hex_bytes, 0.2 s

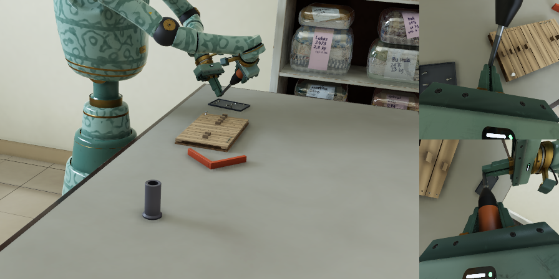R 144 467 1979, -8 65 76, -50 -68 53, 37. L 71 557 2043, 46 74 -50, -73 0 -68, 3. Base. Camera 643, 2 34 94, 100 -6 0

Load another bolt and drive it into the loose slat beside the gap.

7EC7FD7C8800800800FF880D7FA7F77F67DB7FCD6F800800800
